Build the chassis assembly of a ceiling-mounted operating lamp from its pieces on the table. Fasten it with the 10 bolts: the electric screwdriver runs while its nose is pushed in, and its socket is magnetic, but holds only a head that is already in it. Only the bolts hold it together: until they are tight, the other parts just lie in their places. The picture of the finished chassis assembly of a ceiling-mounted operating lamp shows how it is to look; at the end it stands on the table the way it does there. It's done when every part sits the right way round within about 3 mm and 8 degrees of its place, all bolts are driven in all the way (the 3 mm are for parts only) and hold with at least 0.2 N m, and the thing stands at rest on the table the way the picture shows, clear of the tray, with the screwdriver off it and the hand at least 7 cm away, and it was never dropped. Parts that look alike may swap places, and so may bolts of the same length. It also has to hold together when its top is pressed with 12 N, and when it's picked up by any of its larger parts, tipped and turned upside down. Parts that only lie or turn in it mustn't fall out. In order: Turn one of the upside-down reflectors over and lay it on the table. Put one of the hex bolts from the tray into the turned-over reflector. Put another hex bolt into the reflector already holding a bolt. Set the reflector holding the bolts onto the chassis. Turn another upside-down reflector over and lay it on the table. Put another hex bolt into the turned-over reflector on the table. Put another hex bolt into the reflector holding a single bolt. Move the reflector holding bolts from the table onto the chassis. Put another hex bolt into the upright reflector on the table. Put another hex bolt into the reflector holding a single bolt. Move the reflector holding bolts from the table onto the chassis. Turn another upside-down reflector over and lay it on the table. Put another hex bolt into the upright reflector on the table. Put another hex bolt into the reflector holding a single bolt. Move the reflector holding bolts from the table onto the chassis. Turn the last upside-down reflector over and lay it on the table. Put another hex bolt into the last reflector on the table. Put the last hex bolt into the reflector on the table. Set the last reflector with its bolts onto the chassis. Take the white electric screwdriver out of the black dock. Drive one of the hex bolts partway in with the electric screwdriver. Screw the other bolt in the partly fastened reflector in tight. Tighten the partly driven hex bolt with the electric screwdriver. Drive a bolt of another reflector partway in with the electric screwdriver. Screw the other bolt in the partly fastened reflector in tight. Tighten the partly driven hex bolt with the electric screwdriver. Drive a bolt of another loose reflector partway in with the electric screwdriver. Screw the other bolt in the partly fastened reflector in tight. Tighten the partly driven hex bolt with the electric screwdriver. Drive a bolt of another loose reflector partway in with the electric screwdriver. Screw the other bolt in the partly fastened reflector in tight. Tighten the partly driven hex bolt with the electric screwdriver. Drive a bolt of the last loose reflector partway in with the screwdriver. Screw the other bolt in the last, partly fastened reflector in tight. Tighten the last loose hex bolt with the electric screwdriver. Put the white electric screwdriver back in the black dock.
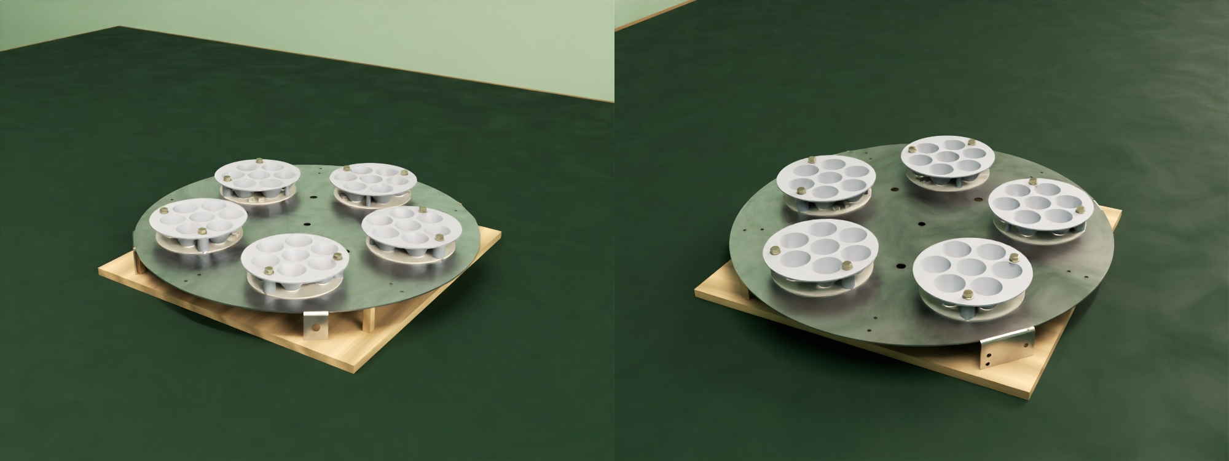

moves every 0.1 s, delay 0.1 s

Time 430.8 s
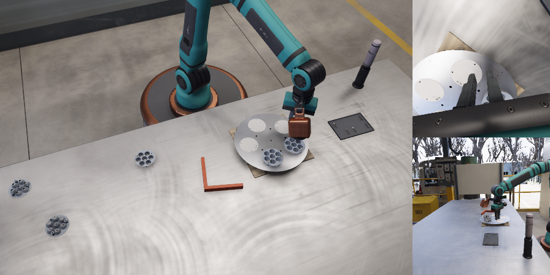C551 R590745469500600502597500475019

R562498516513487497504
R562498516513487498500
R561499516513487498500
R561499516514487499497
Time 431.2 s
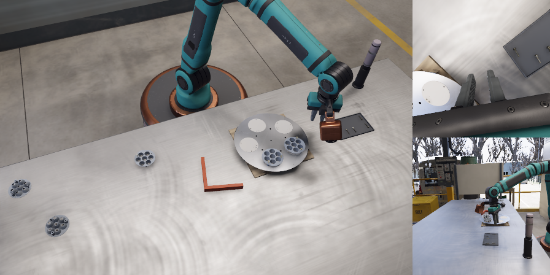C551 R612745474501598518600500491023

R561498515514487499500
R561497515513486500500
R560497515513486500500
R559497517513487501500
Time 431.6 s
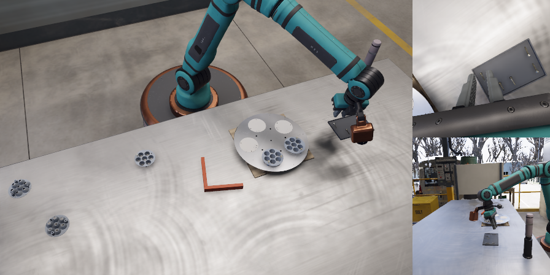C551 R634745480497594533600500509020

R554502516512488501500
R545510513510490501505
R531518509507493501500
R516522505504497500500
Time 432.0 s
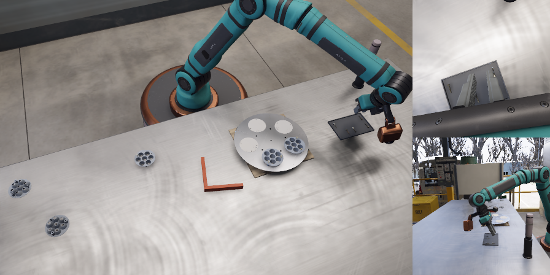C551 R653746485490589544597500523025

R506519503502499500497
R501512502
R499506501
hold
